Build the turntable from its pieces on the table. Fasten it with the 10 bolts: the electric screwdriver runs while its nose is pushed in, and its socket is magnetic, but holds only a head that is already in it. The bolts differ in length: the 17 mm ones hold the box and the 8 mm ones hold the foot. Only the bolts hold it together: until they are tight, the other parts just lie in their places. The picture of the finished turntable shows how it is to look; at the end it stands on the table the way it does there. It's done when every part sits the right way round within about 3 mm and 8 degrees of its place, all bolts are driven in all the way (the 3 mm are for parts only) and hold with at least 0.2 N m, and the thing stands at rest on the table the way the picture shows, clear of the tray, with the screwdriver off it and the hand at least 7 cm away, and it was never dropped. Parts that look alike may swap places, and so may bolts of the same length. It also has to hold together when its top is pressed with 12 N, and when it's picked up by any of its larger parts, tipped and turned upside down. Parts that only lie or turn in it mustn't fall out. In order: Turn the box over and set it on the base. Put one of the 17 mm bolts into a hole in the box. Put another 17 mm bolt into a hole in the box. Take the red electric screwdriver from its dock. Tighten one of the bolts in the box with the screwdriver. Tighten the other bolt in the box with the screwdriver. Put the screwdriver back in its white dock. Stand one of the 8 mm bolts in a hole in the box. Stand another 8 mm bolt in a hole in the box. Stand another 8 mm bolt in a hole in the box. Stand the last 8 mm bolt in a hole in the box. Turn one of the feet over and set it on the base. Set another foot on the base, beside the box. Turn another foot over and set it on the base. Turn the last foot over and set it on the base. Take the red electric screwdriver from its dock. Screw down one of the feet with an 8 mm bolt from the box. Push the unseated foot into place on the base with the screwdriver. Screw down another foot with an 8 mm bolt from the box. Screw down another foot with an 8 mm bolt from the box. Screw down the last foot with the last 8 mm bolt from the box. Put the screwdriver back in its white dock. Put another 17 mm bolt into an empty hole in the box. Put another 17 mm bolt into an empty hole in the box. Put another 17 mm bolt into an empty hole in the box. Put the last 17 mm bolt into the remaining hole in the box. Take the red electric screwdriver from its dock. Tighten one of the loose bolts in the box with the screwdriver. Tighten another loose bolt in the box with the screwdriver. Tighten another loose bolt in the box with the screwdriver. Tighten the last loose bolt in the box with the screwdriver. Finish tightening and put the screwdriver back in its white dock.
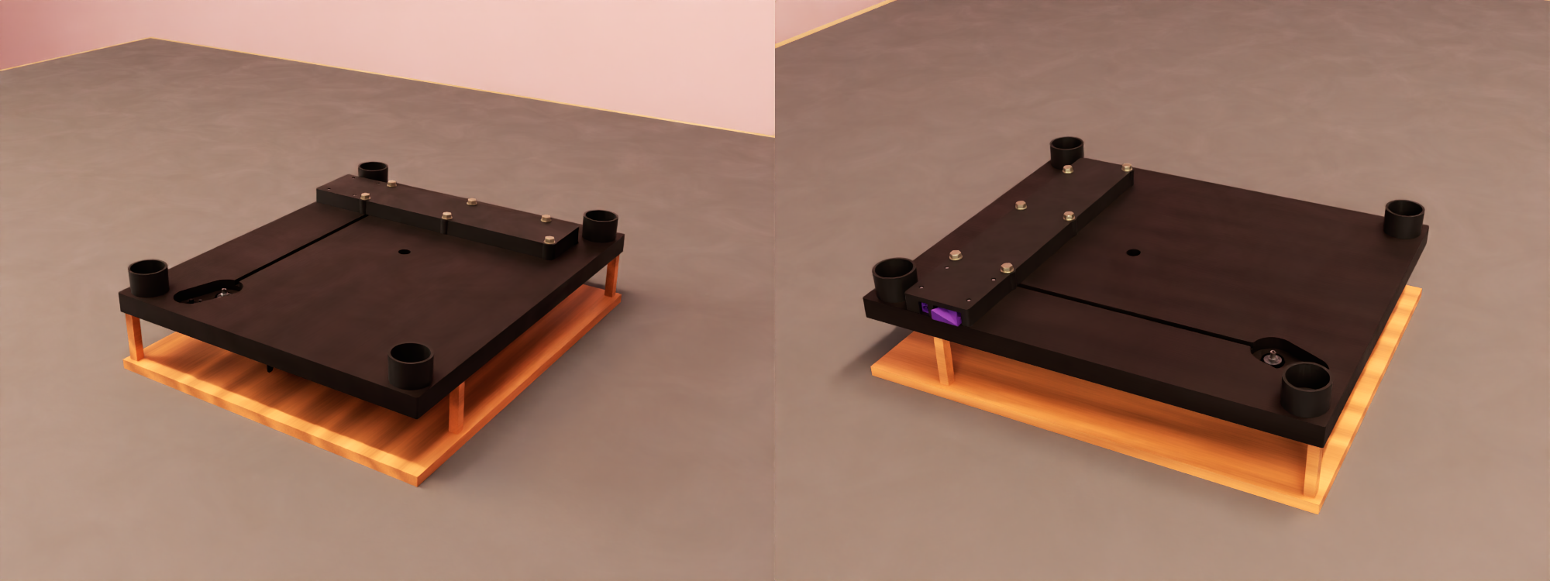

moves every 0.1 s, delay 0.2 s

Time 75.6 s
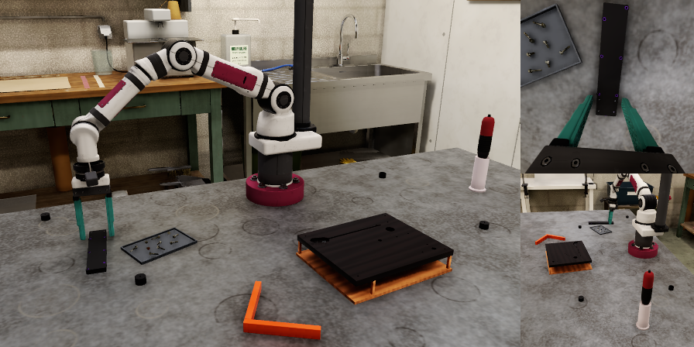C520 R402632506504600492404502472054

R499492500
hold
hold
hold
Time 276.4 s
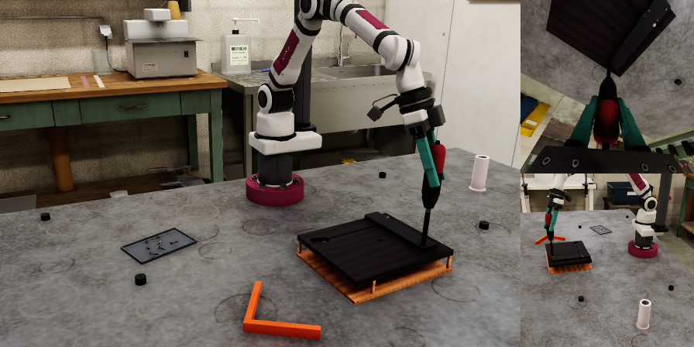C520 R587582463531592477556502583034

R500504500
hold
hold
hold
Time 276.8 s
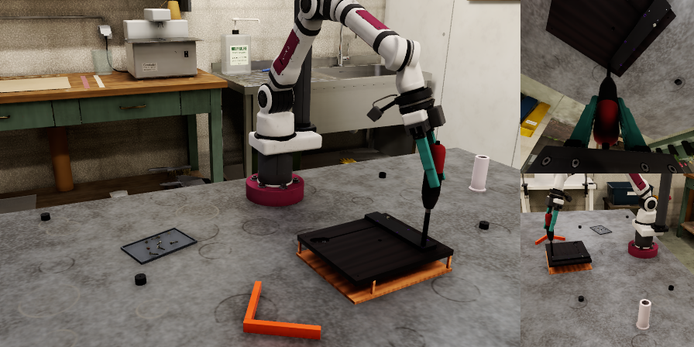C520 R587582463531592477556502583034

hold
hold
hold
hold
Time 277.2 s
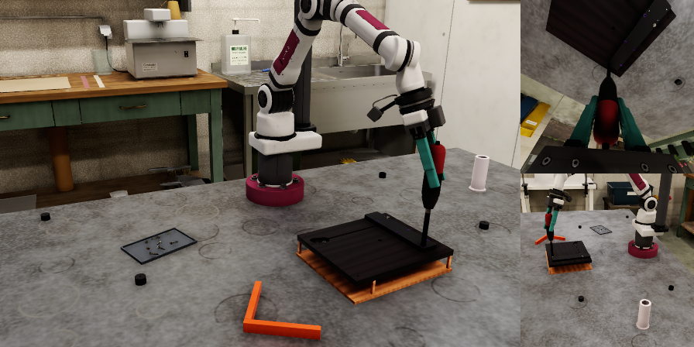C520 R587582463531592477556502583034

R500504500
hold
hold
hold
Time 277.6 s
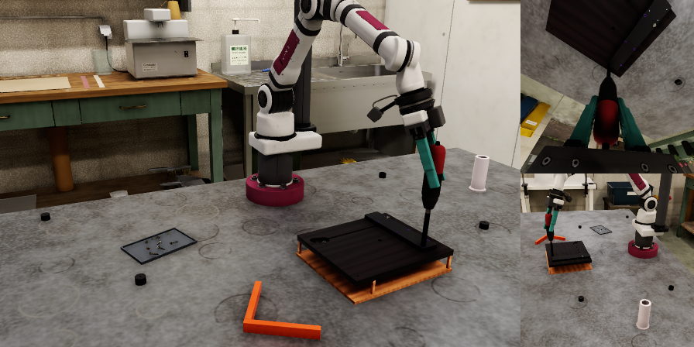C520 R587582463531592478556502583034

hold
hold
hold
R500504500
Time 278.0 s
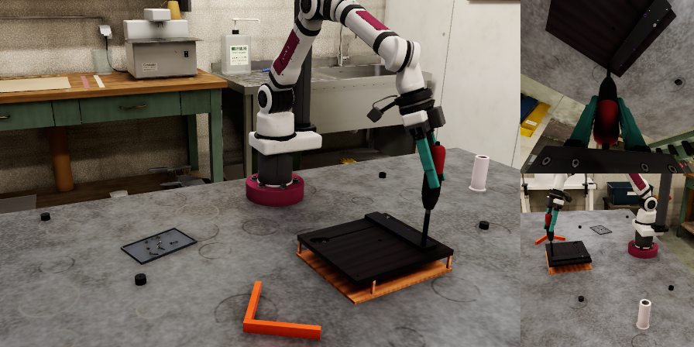C520 R587582463531592477556502583034

hold
hold
hold
R499504500
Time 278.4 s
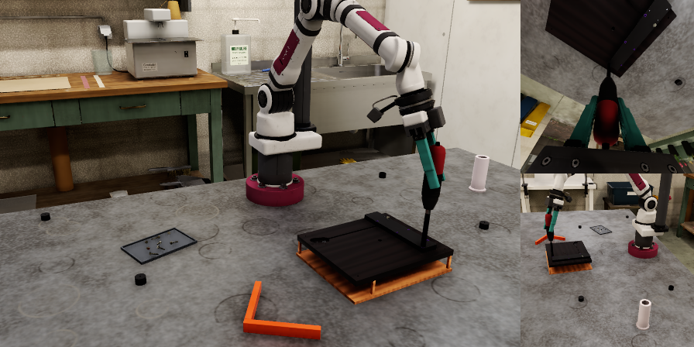C520 R587583463531592478556502583034

hold
hold
hold
hold
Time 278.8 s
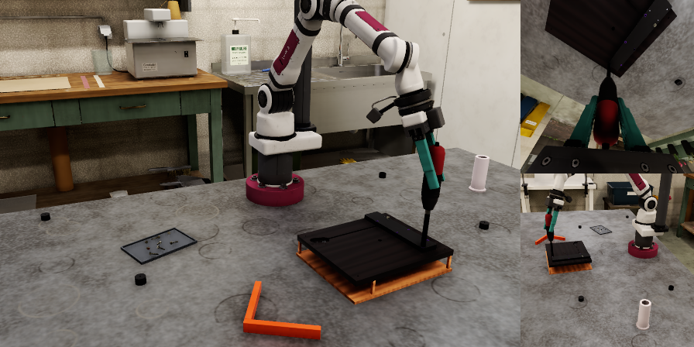C520 R587583463531592478556501583034

hold
hold
R500504501
hold
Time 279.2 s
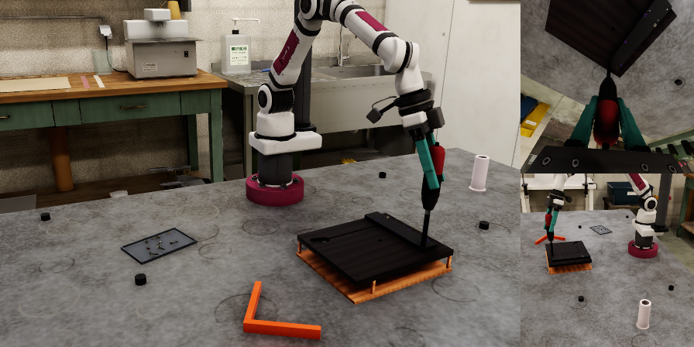C520 R587583463531592478556501583034

hold
hold
hold
hold
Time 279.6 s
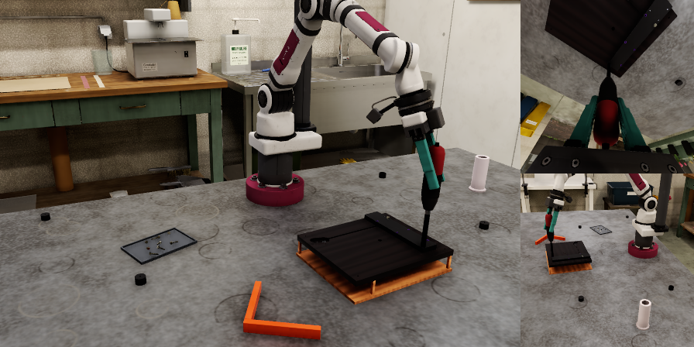C520 R587583463531592477556502583034

R500504500
hold
hold
hold
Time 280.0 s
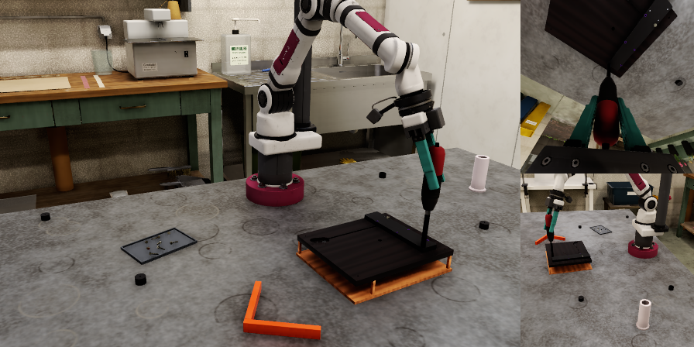C520 R587583463531592477556502583034

hold
hold
hold
R500504500
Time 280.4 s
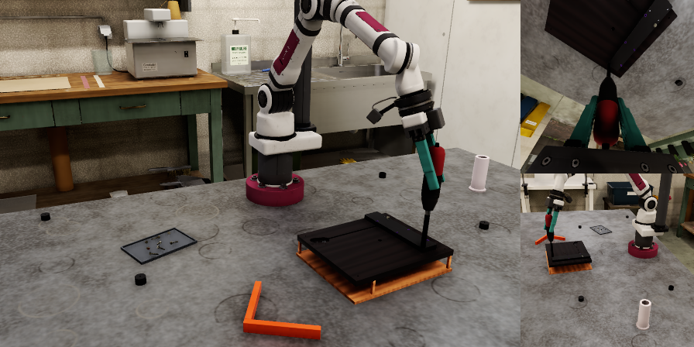C520 R587583463531592478555502583034

hold
hold
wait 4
R500504500
hold
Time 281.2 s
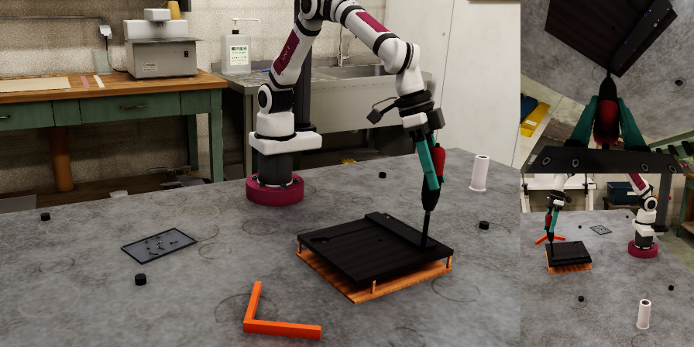C520 R587583463531592477556502583034

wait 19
R500502501500499500500
R500501501500498500500
R500499500500497500500
R500499500
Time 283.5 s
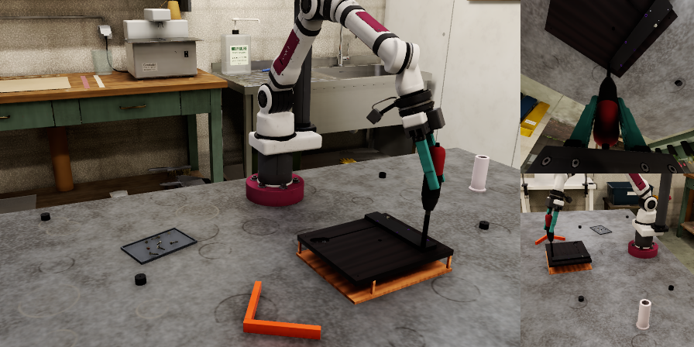C520 R587583463531592477555502584034

R500499500500499500500
R500497500500499501500
R500495500
R500493500
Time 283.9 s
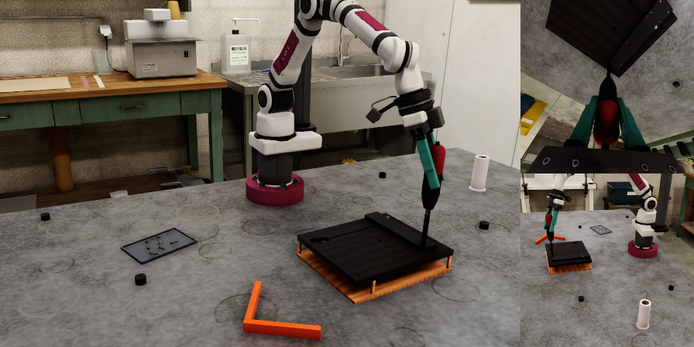C520 R587583463532592479553502585034

R499494501
R499496501
R500498500
hold
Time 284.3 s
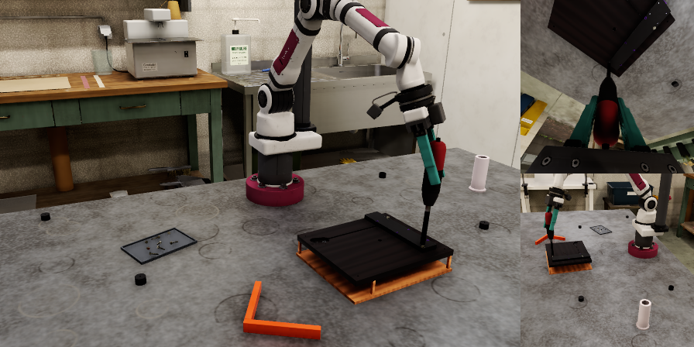C520 R587581463531593479552502585034

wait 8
R500498500
R501495501
R505491503500499499500
R515489507500497499500
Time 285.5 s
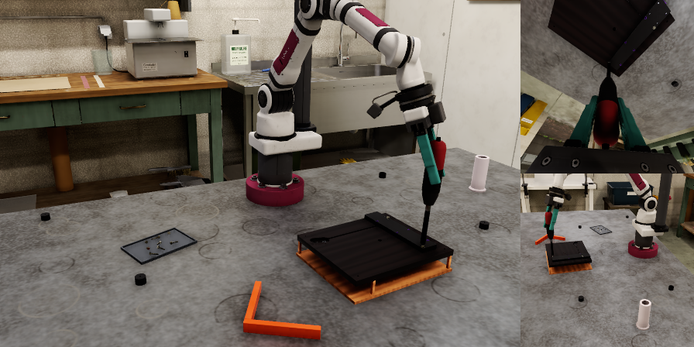C520 R587580463531593479552502585034

R525490513500495500500
R534493519500494500500
R540495523500493500500
R542496526500492499500
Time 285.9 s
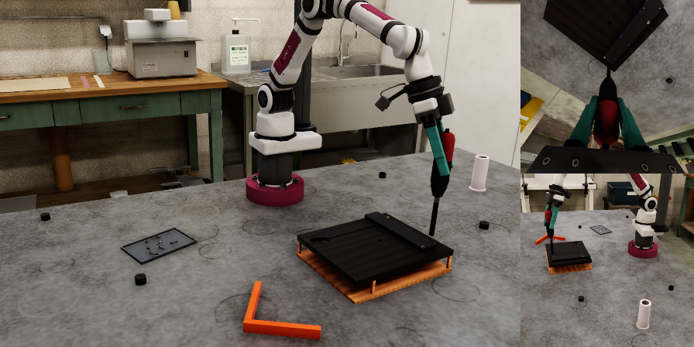C520 R594577467532593480549502587034

R542496529500492499500
R541495531500492499500
R539495532500492499500
R538496533501492499500
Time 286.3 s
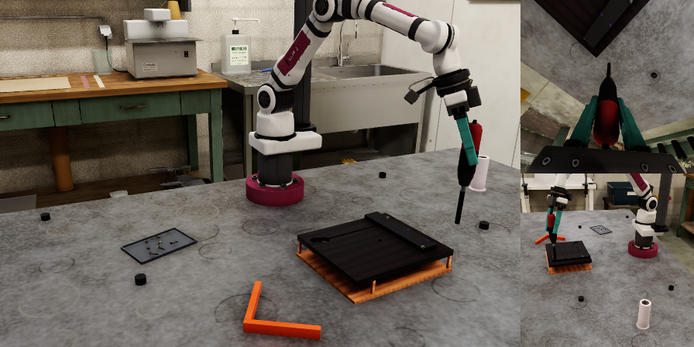C520 R612575478534593483539502592034

R536496535501492499500
R534496537500492499500
R533496538500492500500
R531496539500492500500
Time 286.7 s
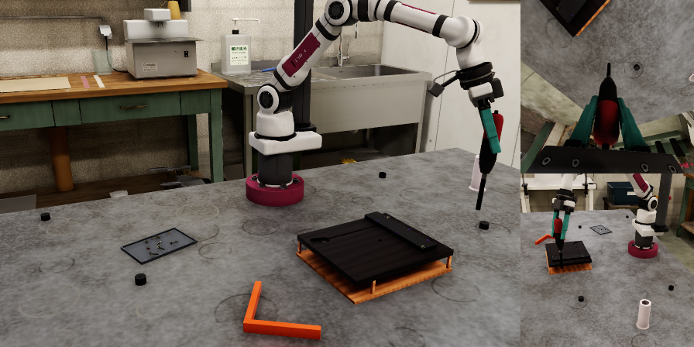C520 R628573493536593488528502596034

R530496540500492499500
R529496541501492499500
R527496542501492499500
R525496544500492499500
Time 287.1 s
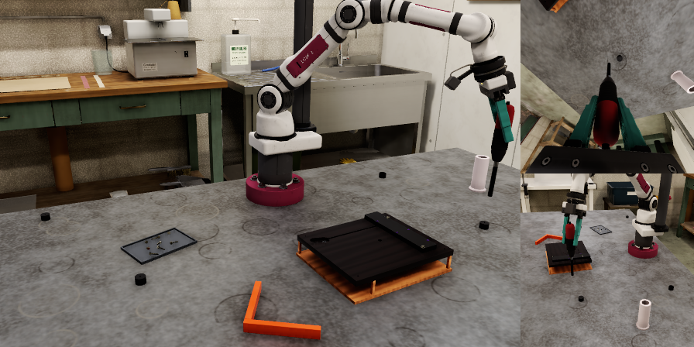C520 R642572510537593492516503599034

R524496545500493499500
R522496545501493500500
R520496546501492500500
R518496547500492499500
